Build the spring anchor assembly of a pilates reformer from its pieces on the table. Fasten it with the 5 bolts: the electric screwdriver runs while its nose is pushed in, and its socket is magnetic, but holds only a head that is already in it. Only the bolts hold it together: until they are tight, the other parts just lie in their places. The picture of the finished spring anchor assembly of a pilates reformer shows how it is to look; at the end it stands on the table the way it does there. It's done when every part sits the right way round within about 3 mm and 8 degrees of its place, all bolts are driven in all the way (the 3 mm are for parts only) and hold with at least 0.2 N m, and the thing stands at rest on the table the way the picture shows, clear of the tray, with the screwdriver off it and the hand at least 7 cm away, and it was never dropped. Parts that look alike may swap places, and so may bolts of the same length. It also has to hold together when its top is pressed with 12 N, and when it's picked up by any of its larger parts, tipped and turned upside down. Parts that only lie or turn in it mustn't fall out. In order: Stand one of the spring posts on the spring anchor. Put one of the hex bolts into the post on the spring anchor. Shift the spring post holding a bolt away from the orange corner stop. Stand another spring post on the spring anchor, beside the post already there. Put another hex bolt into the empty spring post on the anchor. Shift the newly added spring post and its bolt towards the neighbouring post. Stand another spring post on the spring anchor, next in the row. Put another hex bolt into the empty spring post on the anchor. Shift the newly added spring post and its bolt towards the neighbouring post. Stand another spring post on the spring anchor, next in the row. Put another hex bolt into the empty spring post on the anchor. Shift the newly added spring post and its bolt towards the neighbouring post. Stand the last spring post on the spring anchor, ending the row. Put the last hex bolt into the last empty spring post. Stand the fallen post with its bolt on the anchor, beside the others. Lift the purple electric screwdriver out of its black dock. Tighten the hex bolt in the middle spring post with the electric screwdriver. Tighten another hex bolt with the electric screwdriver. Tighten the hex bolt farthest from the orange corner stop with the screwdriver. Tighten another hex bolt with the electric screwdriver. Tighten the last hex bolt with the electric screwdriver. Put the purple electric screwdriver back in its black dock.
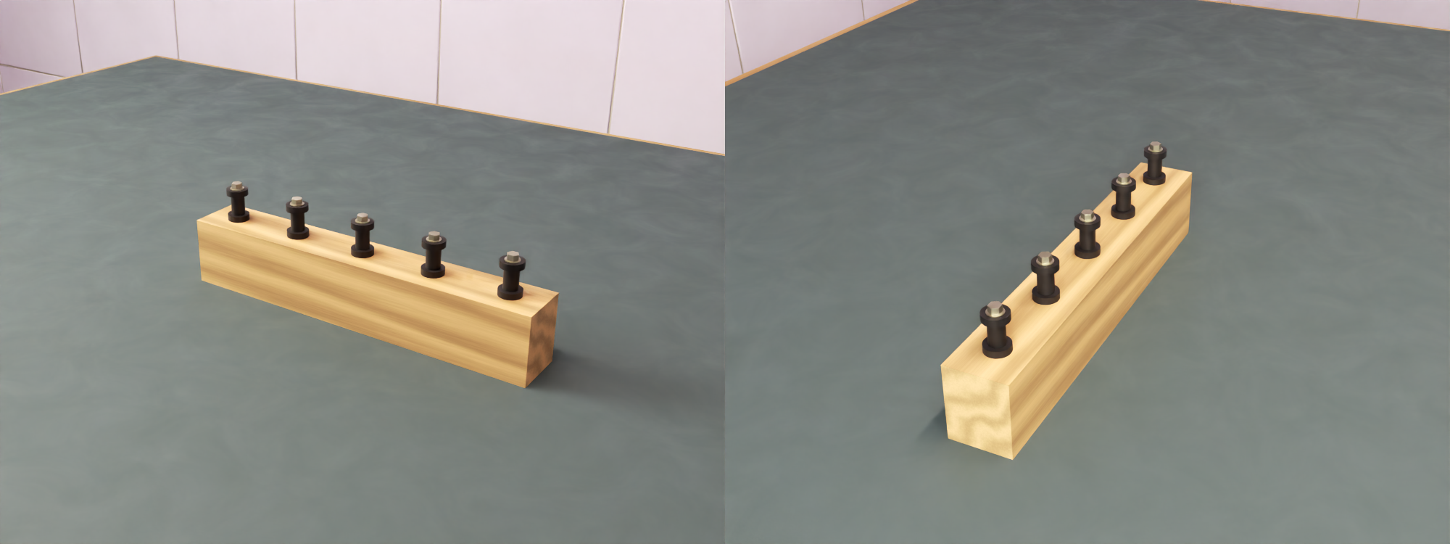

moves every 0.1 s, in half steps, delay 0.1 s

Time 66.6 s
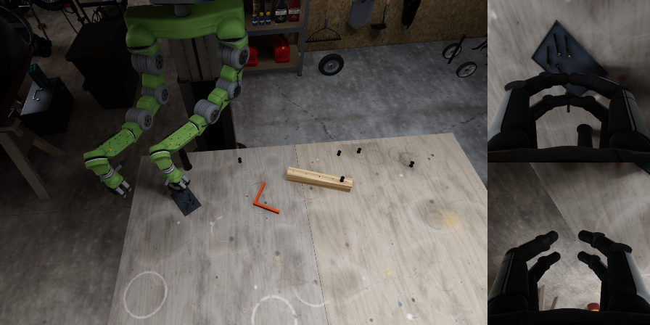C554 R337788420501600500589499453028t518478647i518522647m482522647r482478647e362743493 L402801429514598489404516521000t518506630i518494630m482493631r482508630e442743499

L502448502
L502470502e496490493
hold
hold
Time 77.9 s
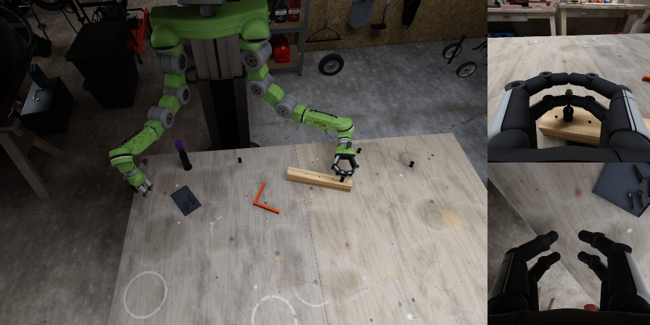C554 R362787421500600500588499453028t518478647i518522647m482522647r482478647e387743493 L594790429485528405401499515000t518506630i518494630m482493630r482508630e538768526

L500500502
hold
hold
hold
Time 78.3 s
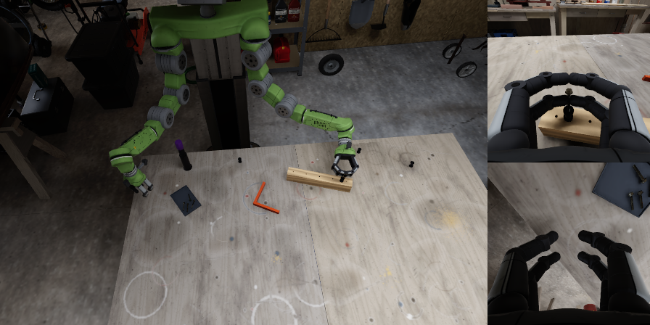C554 R362788421500600500588499453028t518478647i518522647m482522647r482478647e387743493 L594790430485528405401499515000t518506630i518494630m482493630r482508630e538768526

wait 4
L498496502
L498488500
L496482501
L487482507
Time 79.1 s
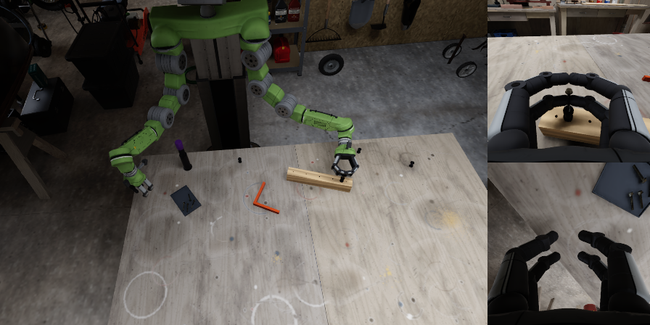C554 R362787421500600500588499453028t518478647i518522647m482522647r482478647e387743493 L594789430485528405401499515000t518506630i518494630m482493630r482508630e538768526

L478486513
L475486518
L477490517
L486492511
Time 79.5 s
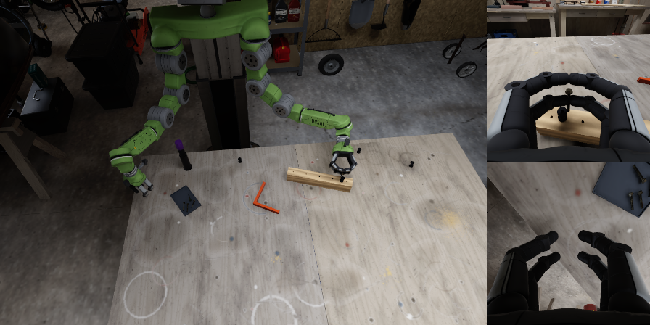C554 R362787421500600500588499453028t518478647i518522647m482522647r482478647e387743493 L591787431486528405401499515000t518506630i518494630m482493630r482508630e534769528

hold
hold
hold
hold
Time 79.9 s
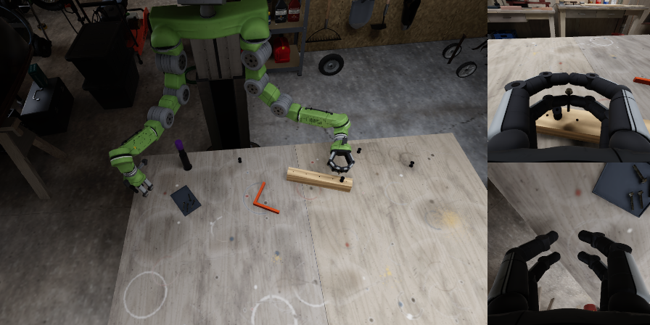C554 R362788421500600500588499453028t518478647i518522647m482522647r482478647e387743493 L589786433486528405401499515000t518506630i518494630m482493630r482508630e532769529

hold
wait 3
L500500502
L510502498
L520504496
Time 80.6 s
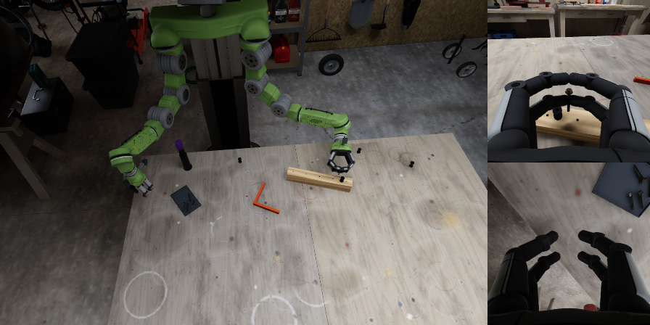C554 R362788421500600500588499453028t518478647i518522647m482522647r482478647e387743493 L590786433485528405401499515000t518506630i518494630m482493630r482508630e532769529

L523506493
L521510493
L513508493
L505506495
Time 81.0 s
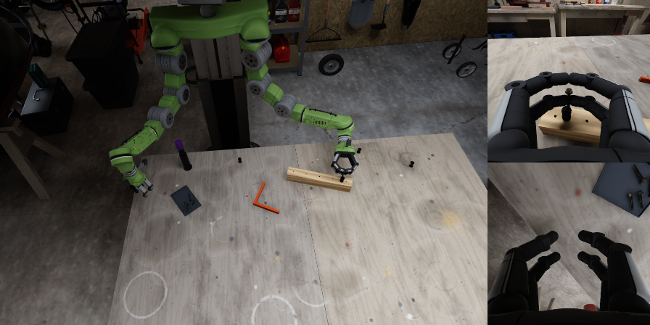C554 R362787421500600500588499453028t518478647i518522647m482522647r482478647e387743493 L594788431485528405401499515000t518506630i518494630m482493630r482508630e537768527

L500502498
hold
hold
hold
hold
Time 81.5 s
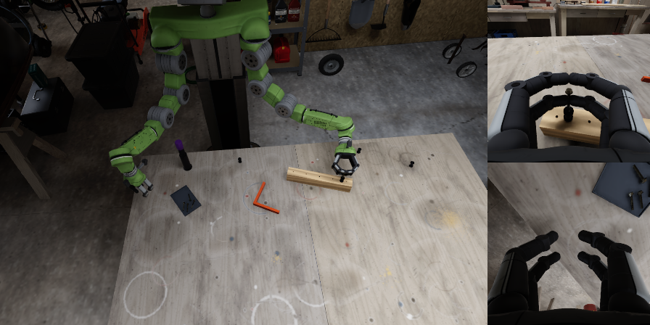C554 R362787421500600500588499453028t518478647i518522647m482522647r482478647e387743493 L594789430485528405401499515000t518506630i518494630m482493630r482508630e538768527

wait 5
L498500500
L498502500
L498504500
L500504500
L500502498
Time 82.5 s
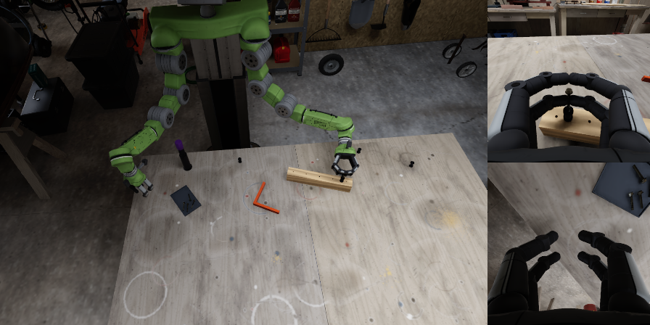C554 R362787421500600500588499453028t518478647i518522647m482522647r482478647e387743493 L594789430485528405401499515000t518506630i518494630m482493630r482508630e537768526

L500502498
L498502500
L498502502
L499502504
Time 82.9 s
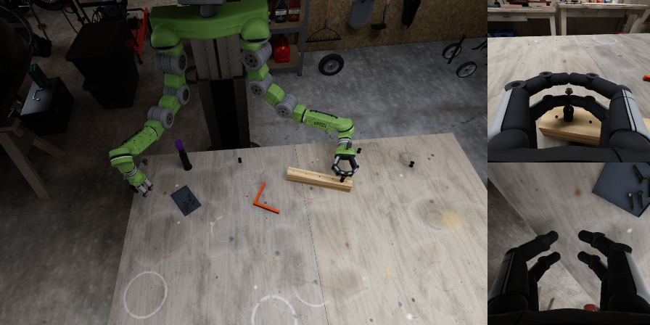C554 R362787421500600500588499453028t518478647i518522647m482522647r482478647e387743493 L594790429485528405401499515000t518506630i518494630m482493630r482508630e538768526

L500502502
hold
hold
hold
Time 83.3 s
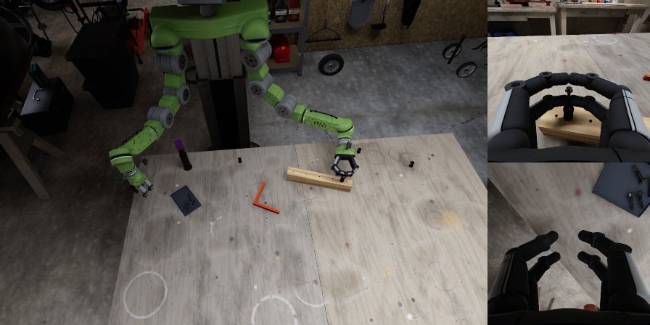C554 R362787421500600500588499453028t518478647i518522647m482522647r482478647e387743493 L594791429485528405401499515000t518506630i518494630m482493630r482508630e538768526

hold
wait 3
L498498502
L498494502
L498488500
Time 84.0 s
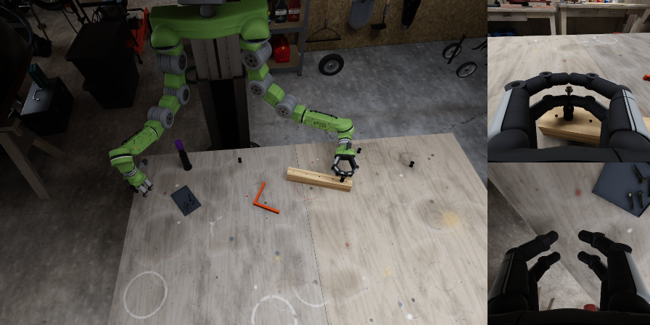C554 R362787421500600500588499453028t518478647i518522647m482522647r482478647e387743493 L594791429485528405401499515000t518506630i518494630m482493630r482508630e538768526

L494480501
L486480509
L479484517
L476486520
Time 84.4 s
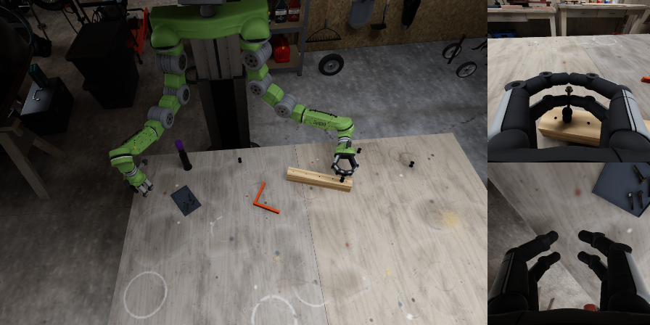C554 R362787421500600500588499453028t518478647i518522647m482522647r482478647e387743493 L593788430486528405401499515000t518506630i518494630m482493630r482508630e536768527

L478490519
hold
hold
hold
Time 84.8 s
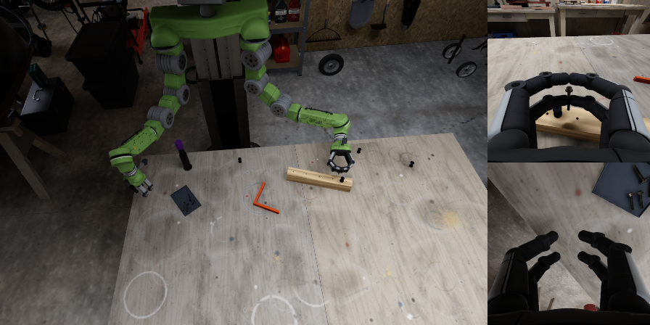C554 R362787421500600500588499453028t518478647i518522647m482522647r482478647e387743493 L589786433486528405401499515000t518506630i518494630m482493630r482508630e532770529

hold
L498498502
hold
hold
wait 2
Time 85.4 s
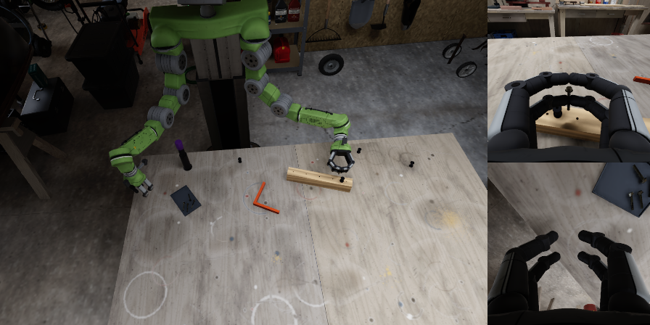C554 R362787421500600500588499453028t518478647i518522647m482522647r482478647e387743493 L589787433485528405401499515000t518506630i518494630m482493630r482508630e532769529

L504500499
L513502495
L521504491
L523506491
L517508492
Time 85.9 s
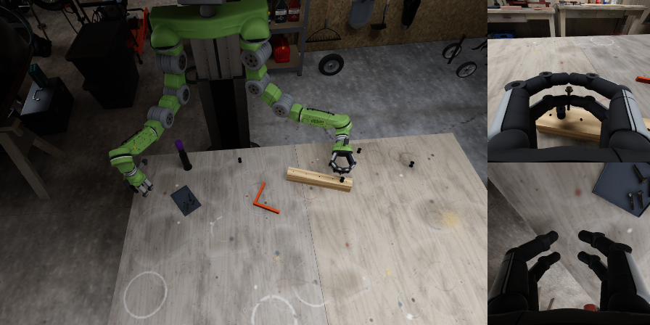C554 R362787421500600500588499453028t518478647i518522647m482522647r482478647e387743493 L592787432485528405401499515000t518506630i518494630m482493630r482508630e535769528

L509508494
L503506495
hold
hold
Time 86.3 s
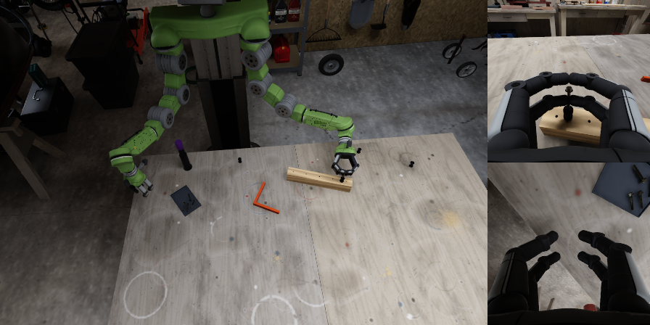C554 R362787421500600500588499453028t518478647i518522647m482522647r482478647e387743493 L594789430485528405401499515000t518506630i518494630m482493630r482508630e538768527

hold
hold
hold
L498498502
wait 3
L498500502
L498502502
L498504502
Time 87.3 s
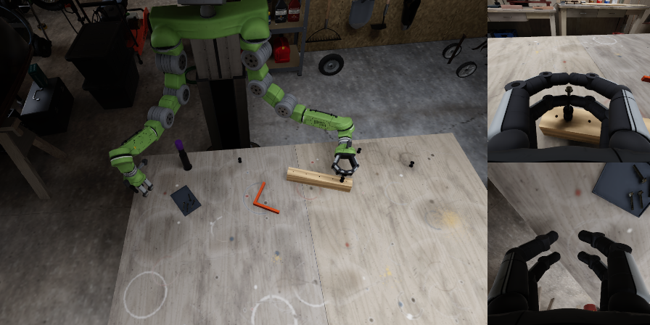C554 R362787421500600500588499453028t518478647i518522647m482522647r482478647e387743493 L594789430485528405401499515000t518506630i518494630m482493630r482508630e537768527

L498502500
L498502498
L498502498
L498502500
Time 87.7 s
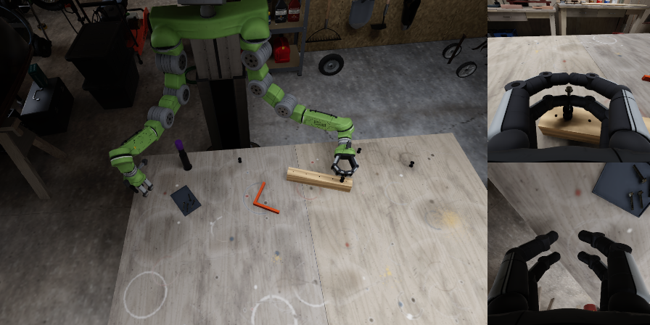C554 R362787421500600500588499453028t518478647i518522647m482522647r482478647e387743493 L594790430485528405401499515000t518506630i518494630m482493630r482508630e537768526

L500502500
L500502502
hold
hold
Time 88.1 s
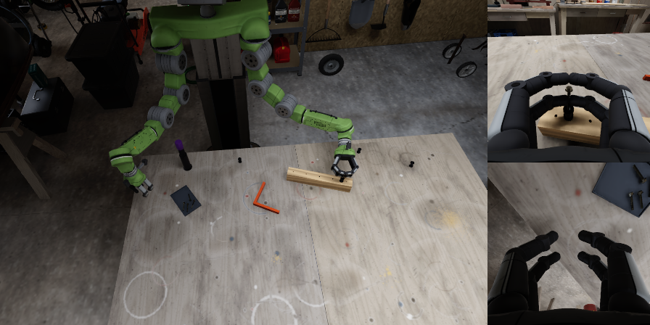C554 R362787421500600500588499453028t518478647i518522647m482522647r482478647e387743493 L594791429485528405401499515000t518506630i518494630m482493630r482508630e538768526

L498500502
hold
hold
hold
hold
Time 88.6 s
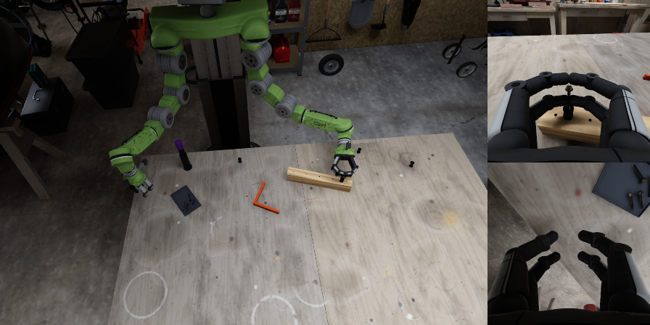C554 R362787421500600500588499453028t518478647i518522647m482522647r482478647e387743493 L594791430485528405401499515000t518506630i518494630m482493630r482508630e537768526

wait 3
L498496502
L498488500
L496480499
L489476507
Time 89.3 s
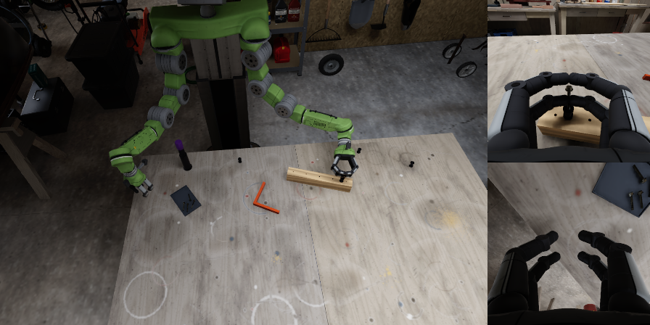C554 R362787421500600500588499453028t518478647i518522647m482522647r482478647e387743493 L594791430485528405401499515000t518506630i518494630m482493630r482508630e537768526

L481480515
L478482521
L478484521
L485488514
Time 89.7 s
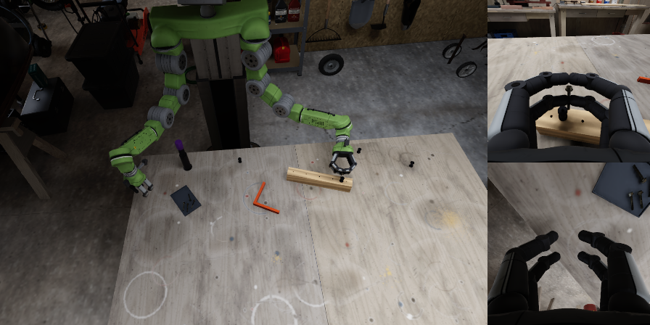C554 R362787421500600500588499453028t518478647i518522647m482522647r482478647e387743493 L591787432486528405401499515000t518506630i518494630m482493630r482508630e534769528

hold
hold
L500500502
hold
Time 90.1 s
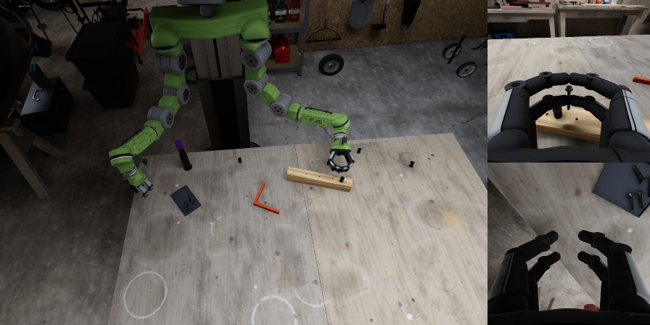C554 R362788421500600500588499453028t518478647i518522647m482522647r482478647e387743493 L589786433486528405401499515000t518506630i518494630m482493630r482508630e532769530

hold
hold
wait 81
L508502498
L517506494
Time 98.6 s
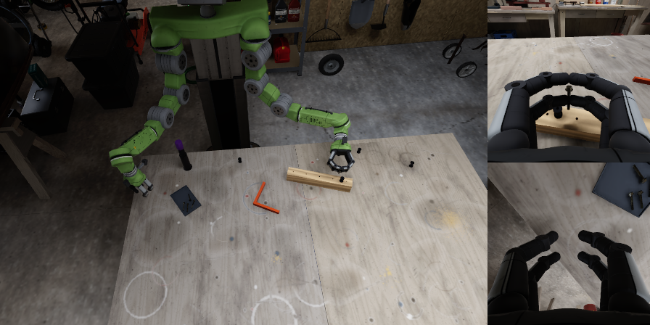C554 R362787421500600500588499453028t518478647i518522647m482522647r482478647e387743493 L589786433485528405401499515000t518506630i518494630m482493630r482508630e532769530

L523510491
L521512491
L515510493
L505508495
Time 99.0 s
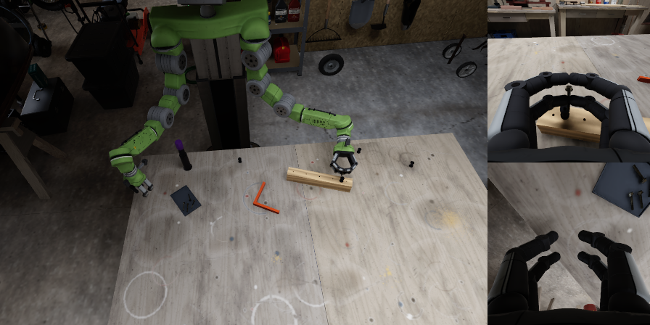C554 R362787421500600500588499453028t518478647i518522647m482522647r482478647e387743493 L593788431485528405401499515000t518506630i518494630m482493630r482508630e536768528

L500504498
hold
hold
hold
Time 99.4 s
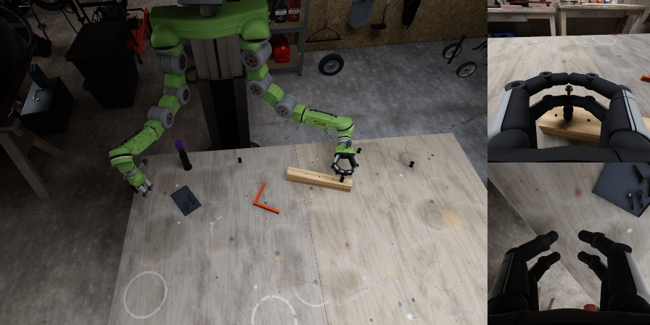C554 R362787421500600500588499453028t518478647i518522647m482522647r482478647e387743493 L594789430485528405401499515000t518506630i518494630m482493630r482508630e537768527

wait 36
L500500500
L500502498
L498504498
L498504498
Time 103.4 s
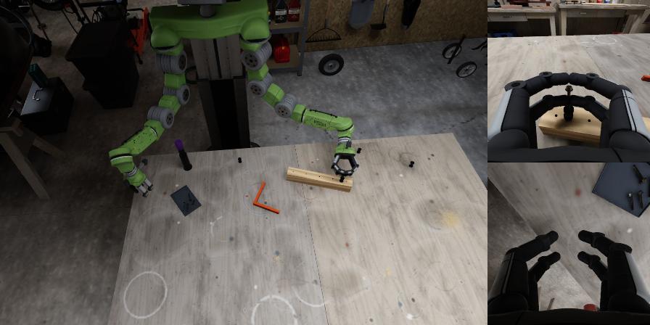C554 R362787421500600500588499453028t518478647i518522647m482522647r482478647e387743493 L594790430485528405401499515000t518506630i518494630m482493630r482508630e537768527

L498504498
L500502498
L500502500
L498500500
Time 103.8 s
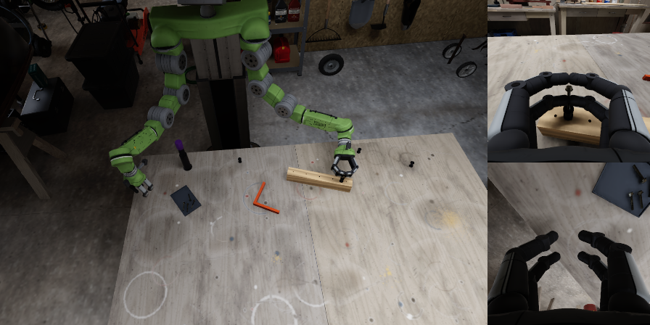C554 R362787421500600500588499453028t518478647i518522647m482522647r482478647e387743493 L594791429485528405401499515000t518506630i518494630m482493630r482508630e537768526

L498500500
hold
hold
hold
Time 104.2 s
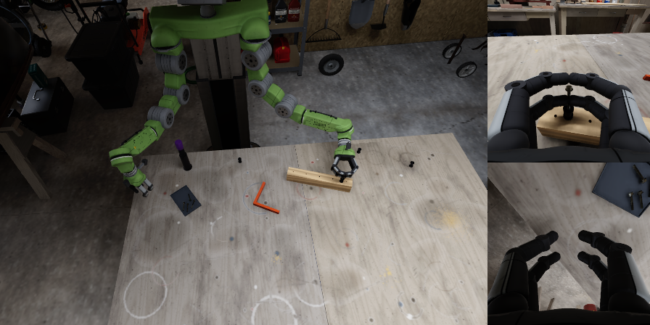C554 R362787421500600500588499453028t518478647i518522647m482522647r482478647e387743493 L594791429485528405401499515000t518506630i518494630m482493630r482508630e537768526

hold
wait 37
L499500504494500501500
L500500508486500501500
L500502510480500502500
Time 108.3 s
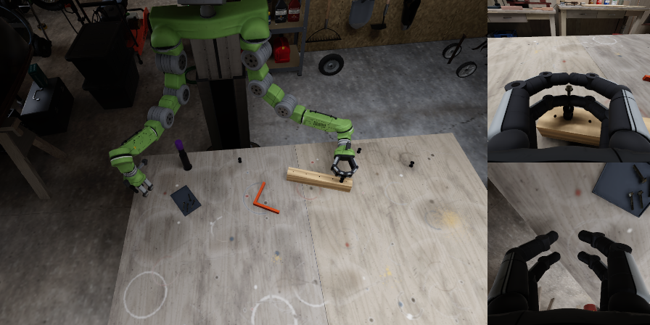C554 R362787421500600500588499453028t518478647i518522647m482522647r482478647e387743493 L594791429485525404401499515000t518506630i518494630m482493630r482508630e537768526

L502502510476500503500
L502502510476500503500
L500504510476498503500
L500506508480498502500
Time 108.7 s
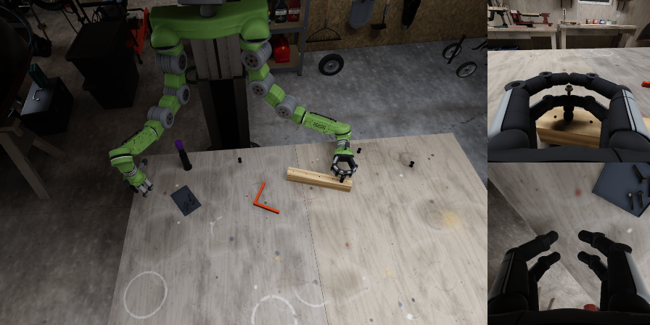C554 R362787421500600500588499453028t518478647i518522647m482522647r482478647e387743493 L594792431485510402401499515000t518506630i518494630m482493630r482508630e538770527

L499510506486500503500
L499506504
L498504502496500501500
Lt500499500i500502499m500504498r500496498
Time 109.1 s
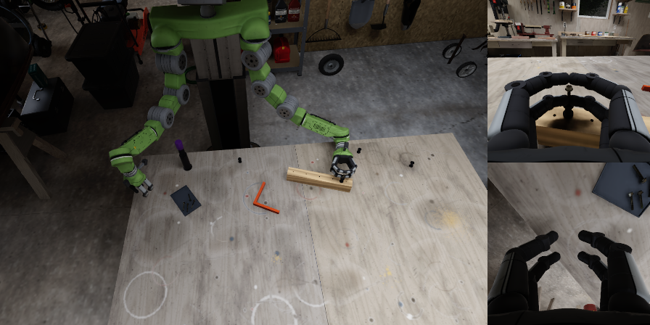C554 R362787421500600500588499453028t518478647i518522647m482522647r482478647e387743493 L594793432485501401401499515000t518506630i518494630m482493630r482508630e539771527

Lt500505500i500496500m500497499r500502499
Lt500511501i500489501m500490500r500509500
Lt500513502i500488501m500488500r500511500
L498498502t500509501m500490501
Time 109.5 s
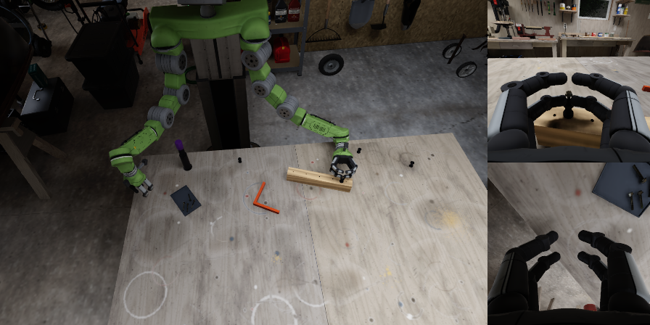C554 R362787421500600500588499453028t518478647i518522647m482522647r482478647e387743493 L594793432485501401401499515010t518513631i518488630m482488630r482513630e540771527

Lt500504500
Li500498500
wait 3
L498502500
L498510500
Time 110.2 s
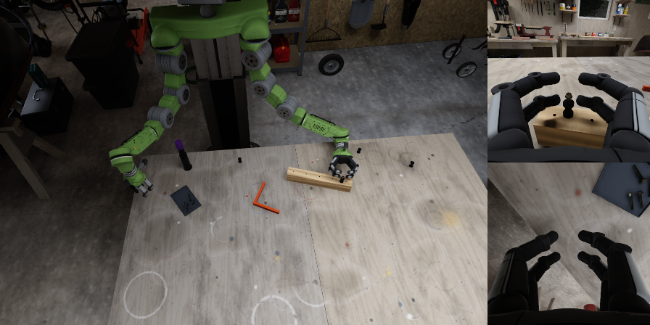C554 R362787421500600500588499453028t518478647i518522647m482522647r482478647e387743493 L594793432485501401401499515023t518520631i518481631m482481631r482519630e539771527

L498516498502500500500
L499522494
L498522492
L497518497
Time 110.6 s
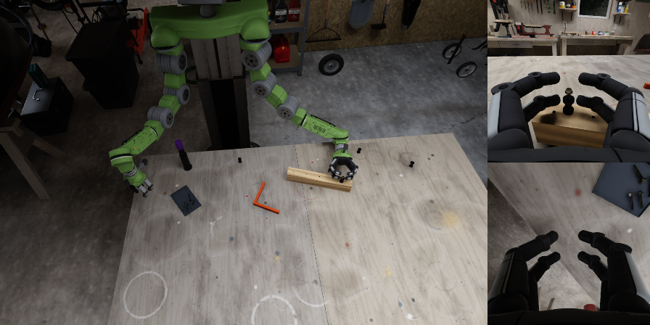C554 R362787421500600500588499453028t518478647i518522647m482522647r482478647e387743493 L594797431485501401401499515023t518520631i518481631m482480631r482519630e540771526

L496510499
hold
hold
hold
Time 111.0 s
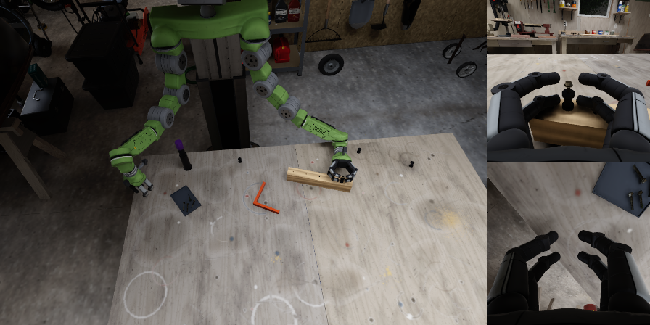C554 R362787421500600500588499453028t518478647i518522647m482522647r482478647e387743493 L594799430485501401401499515023t518520631i518481631m482480631r482519630e541771525

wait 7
L500496502t500496500i500502500m500502500r500498500
Lt500494500i500505500m500505500r500495500
hold
Lt500496499i500505500m500505500r500495500
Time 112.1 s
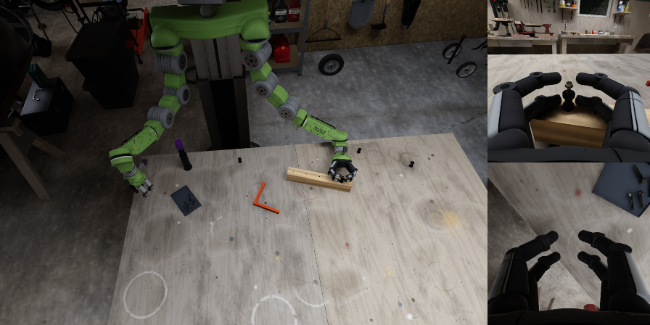C554 R362787421500600500588499453028t518478647i518522647m482522647r482478647e387743493 L594799430485502401401499515016t518515631i518483631m482483631r482517630e541771525

Lt500497500i500505500m500505500r500495500
hold
Lt500501499i500502499m500502499r500498499
hold
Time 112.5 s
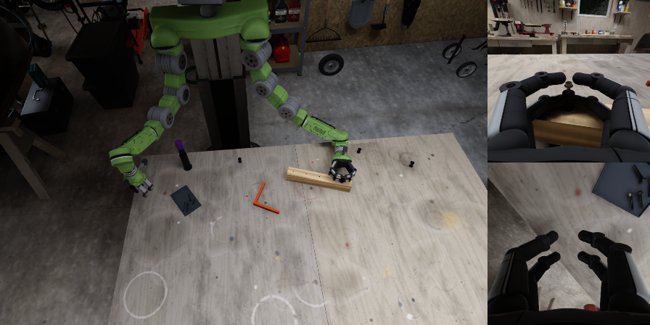C554 R362787421500600500588499453028t518478647i518522647m482522647r482478647e387743493 L594799430485502401401499515007t518512631i518489631m482487631r482512631e541771525

hold
hold
L498496502
L498492502
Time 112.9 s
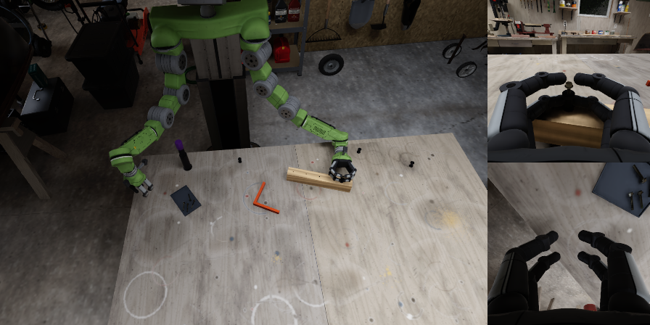C554 R362787421500600500588499453028t518478647i518522647m482522647r482478647e387743493 L594799430485502401401499515009t518514630i518489630m482487630r482512630e541771525

L498488502
L500482502
L500478502
L506478501
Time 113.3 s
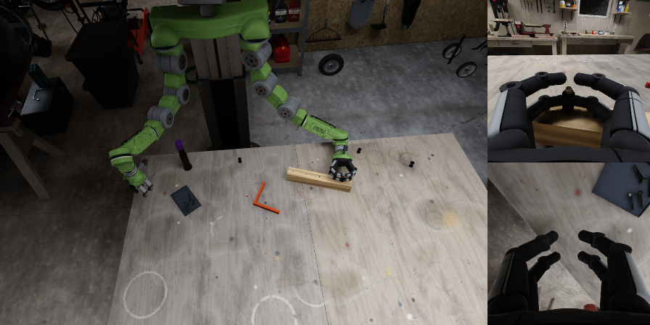C554 R362787421500600500588499453028t518478647i518522647m482522647r482478647e387743493 L594797430485502401401499515009t518514630i518489630m482487630r482512630e541771526

L513480501
L518486500
L521494501
L519496502
